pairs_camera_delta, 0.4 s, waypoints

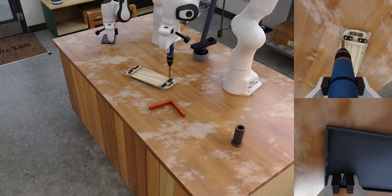R -258 -422 2055, 3 80 60, -13 -60 79, 10. L 124 -268 1518, 3 80 60, -45 55 -71, 36. Camera 917, -2 -80 -60

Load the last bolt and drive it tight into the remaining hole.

R: position x=+0 y=+0 z=+0 | L: position x=+0 y=+1 z=+1 rotation rx=-0.1 ry=-0.1 rz=+0.1 grip=-36
